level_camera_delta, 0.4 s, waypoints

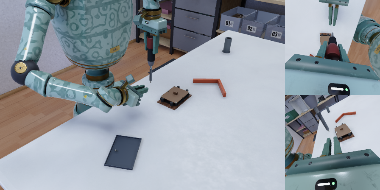R 4 574 906, 64 25 72, 70 19 -69, 10. L 34 418 947, 0 100 0, -65 0 76, 34. Base. Camera 1446, 0 55 83, 100 0 0

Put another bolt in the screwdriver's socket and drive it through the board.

R488506470522520555501 L529512529500453500490 B500500500
